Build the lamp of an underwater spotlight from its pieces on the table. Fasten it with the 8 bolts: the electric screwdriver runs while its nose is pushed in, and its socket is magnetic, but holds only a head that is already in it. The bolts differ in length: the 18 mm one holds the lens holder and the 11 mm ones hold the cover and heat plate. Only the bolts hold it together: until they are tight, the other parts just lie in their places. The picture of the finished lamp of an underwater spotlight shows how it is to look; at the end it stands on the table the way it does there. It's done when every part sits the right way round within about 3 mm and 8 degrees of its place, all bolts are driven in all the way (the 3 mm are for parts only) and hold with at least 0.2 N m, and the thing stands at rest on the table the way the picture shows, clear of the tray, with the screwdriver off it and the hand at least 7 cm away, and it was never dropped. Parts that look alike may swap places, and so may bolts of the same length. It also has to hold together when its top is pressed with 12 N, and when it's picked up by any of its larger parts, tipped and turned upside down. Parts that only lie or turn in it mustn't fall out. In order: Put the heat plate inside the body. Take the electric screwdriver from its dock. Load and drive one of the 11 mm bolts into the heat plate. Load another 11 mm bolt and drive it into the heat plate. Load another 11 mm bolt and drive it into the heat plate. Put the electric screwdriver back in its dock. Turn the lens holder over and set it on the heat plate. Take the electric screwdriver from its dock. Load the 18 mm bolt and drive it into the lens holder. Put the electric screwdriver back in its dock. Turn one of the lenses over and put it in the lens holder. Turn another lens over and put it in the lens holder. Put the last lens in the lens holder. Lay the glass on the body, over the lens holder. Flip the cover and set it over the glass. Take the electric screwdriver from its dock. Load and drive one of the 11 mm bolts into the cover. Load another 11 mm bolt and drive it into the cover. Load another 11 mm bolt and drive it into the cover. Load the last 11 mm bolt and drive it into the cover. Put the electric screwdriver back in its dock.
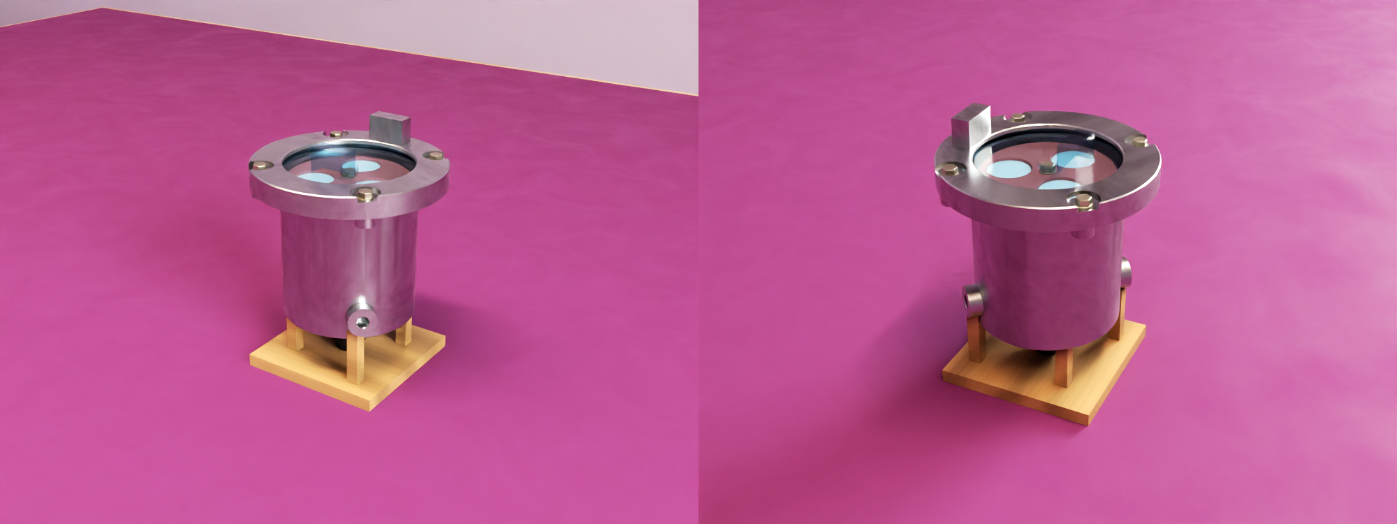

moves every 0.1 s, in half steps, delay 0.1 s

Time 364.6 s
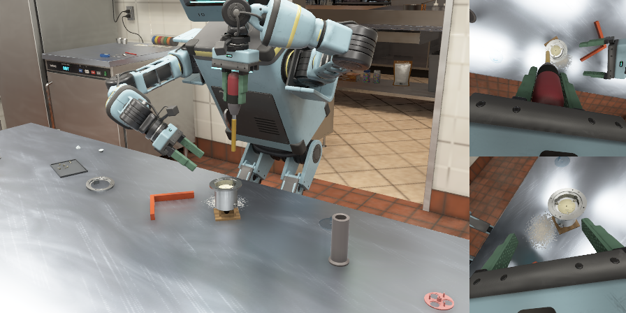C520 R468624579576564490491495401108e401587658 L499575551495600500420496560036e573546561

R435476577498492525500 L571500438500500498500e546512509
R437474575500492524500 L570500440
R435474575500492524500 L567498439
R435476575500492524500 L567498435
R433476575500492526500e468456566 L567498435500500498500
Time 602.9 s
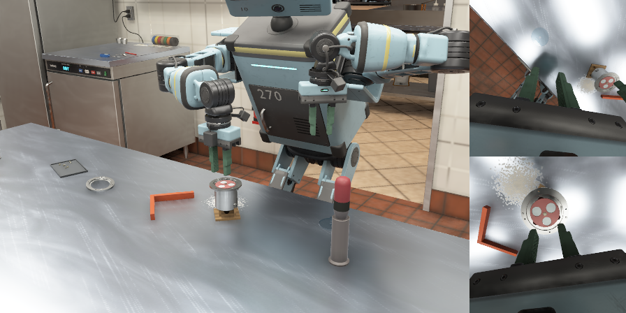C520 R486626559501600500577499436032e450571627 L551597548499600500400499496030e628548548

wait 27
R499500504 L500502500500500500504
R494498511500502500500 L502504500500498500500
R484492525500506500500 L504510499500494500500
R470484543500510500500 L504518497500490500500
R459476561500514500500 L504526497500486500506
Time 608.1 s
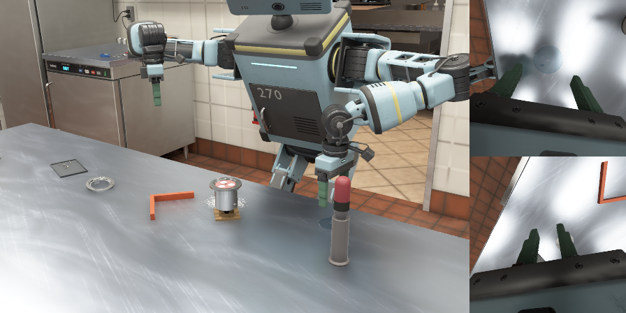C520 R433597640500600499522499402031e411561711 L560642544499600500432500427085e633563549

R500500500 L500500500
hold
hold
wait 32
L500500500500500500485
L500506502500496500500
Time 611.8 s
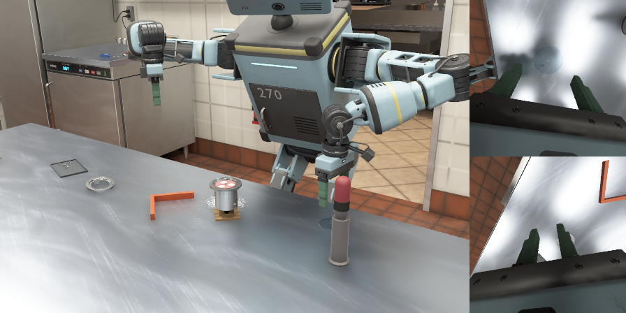C520 R433596640500600500522500402031e411561711 L560642544499600500432500427082e633563549

L501516506500490500460
L502530510500480500500
L502546512502470500469
L504552510502472500500
L505548505502480500500
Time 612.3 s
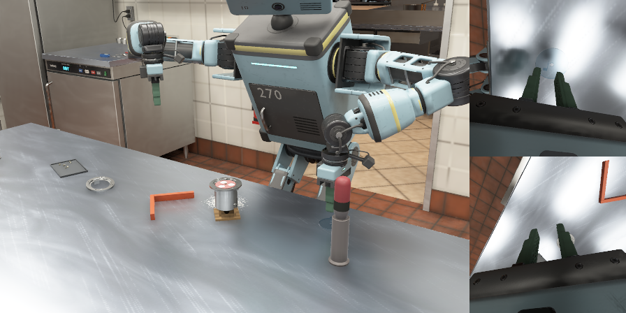C520 R433596640500600500522500402031e411561711 L560650546500600501446501416022e632566548

L505536503500488500500
L502524502
L500514500
hold
L500502500
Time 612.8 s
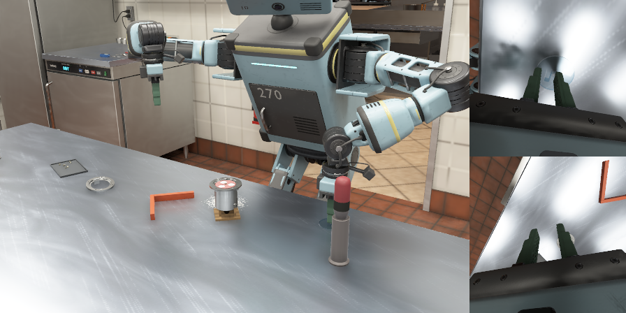C520 R433596640500600500522500402031e411561711 L561657547500600501452501412022e630569547

hold
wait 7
L500500500500500500489
hold
hold
hold
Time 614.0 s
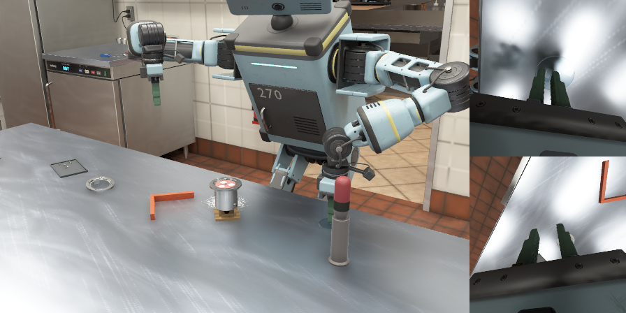C520 R433596640500600500522500402031e411561711 L561657547500600501452501412011e630569547

L500500500500500500489
hold
hold
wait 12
L500494500
L500486500
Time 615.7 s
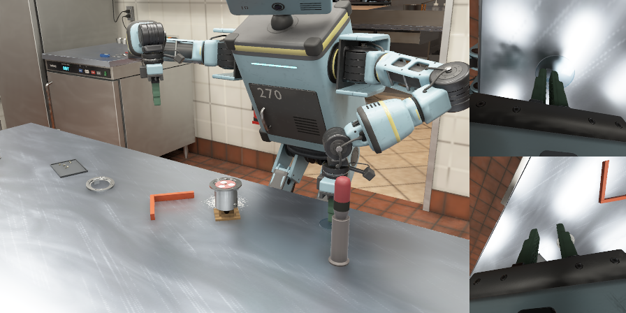C520 R433596640500600500522500402031e411561711 L561657546499600501452501412007e630569547

L498470500500504500500
L496454503500508500500
L490440502500524500500
L482428503500542500500
L474416504500558500500
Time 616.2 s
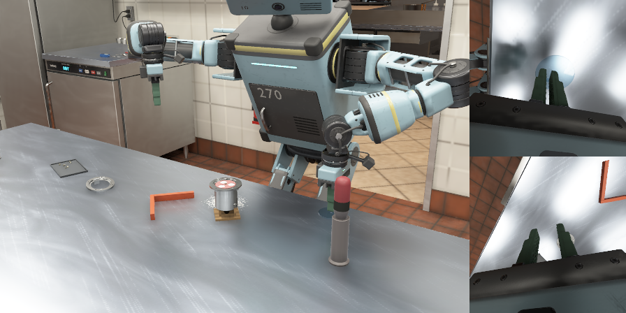C520 R433596640500600500522500402031e411561711 L560648547499600501445501417007e632566548

L467412507500572500500e480464491
L455420507500578500500
L445436509500580500500
L431460511500578500500
L419478513500578502500e417476475
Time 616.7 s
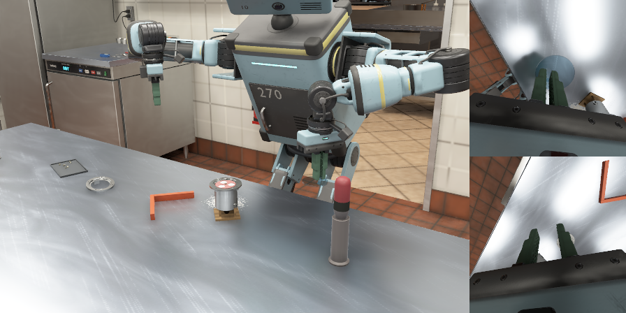C520 R433596640500600500522500402031e411561712 L549626549500600501405500469007e625558545

L409492516500580502500
L404498519500580502500
L402502520500578502500e397492486
L402500518498578502500
L404500517498580500500
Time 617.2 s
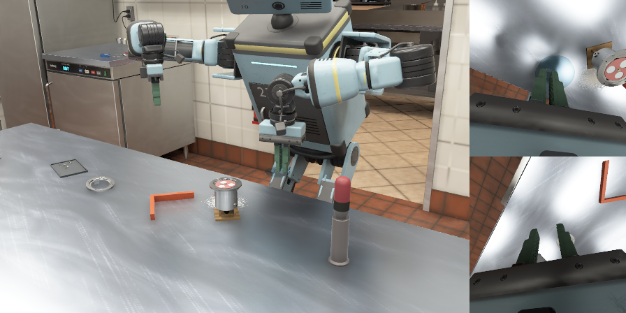C520 R433597640500600500522500402031e411561712 L524623553499600502410499543007e599554539

L404500517498580502500
L404502519498578502500e407504511
Re500500498 L408506519498576502500
L424516516500564500500
L439522512500550502500
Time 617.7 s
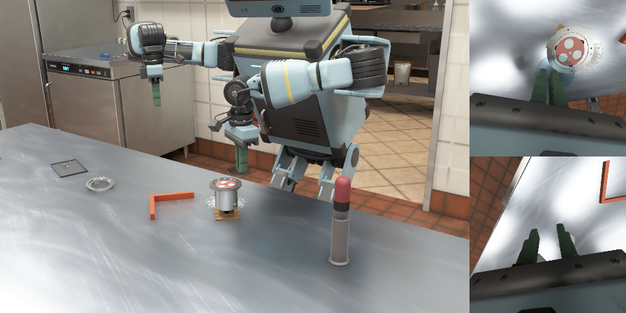C520 R433597640500600500522500402031e411562711 L498624559499600501463499593007e572555541

L466534505500530500500
L486532500498514500500
L496524501
L500514500
L500508500
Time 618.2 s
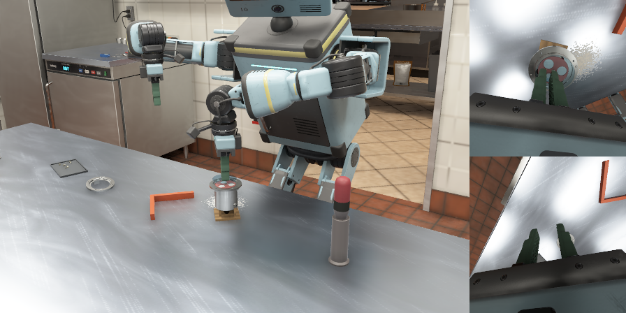C520 R433596640500600500522500402031e411561711 L489631560499600500488500599007e563560544

hold
hold
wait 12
L502502500
L504504499
L504508499
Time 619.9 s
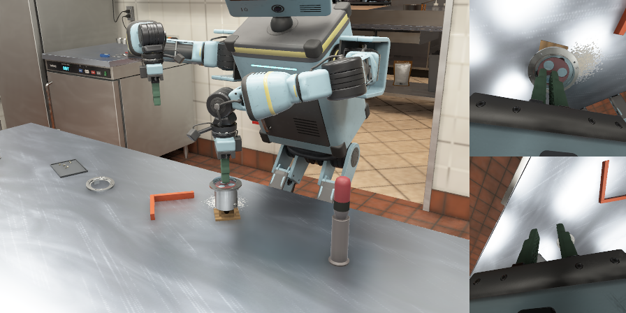C520 R433596640500600500522500402031e411561712 L489633560499600500488500599007e563561544

L502508500
L502506500
hold
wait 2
L500508500500500498500
hold
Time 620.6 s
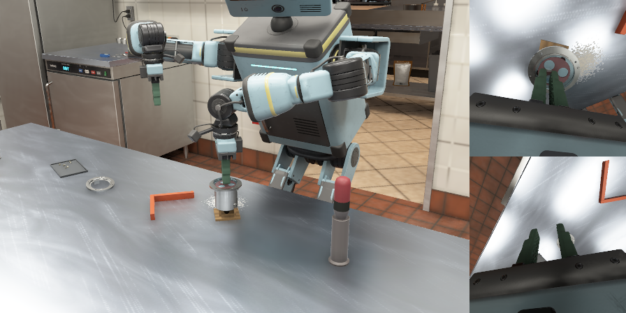C520 R433596640500600500522500402031e411561712 L489633560499600500488500599007e564562543

hold
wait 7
L502510498
hold
hold
hold
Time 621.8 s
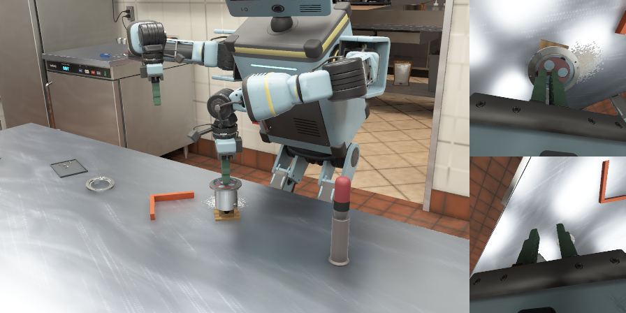C520 R433596640500600500522500402031e411561712 L489633560499600501488499599007e563562543

hold
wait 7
L500508498500498498500
hold
L502508498500498500500
hold
